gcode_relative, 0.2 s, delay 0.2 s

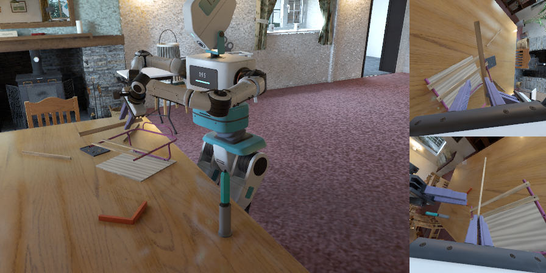R 455 -140 989, 47 62 -63, 0 -71 -71, 5. L 522 -75 1007, 0 -66 -75, 0 -75 66, 42. Base. Camera 1187 1276 1477, -59 -73 -35, -77 64 -2

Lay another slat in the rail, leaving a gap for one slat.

T1 G91 G1 X0.0 Y0.4 Z-0.3 A-0.1 B0.0 C0.4 S0.1
T2 G91 G1 X0.7 Y-0.7 Z0.1
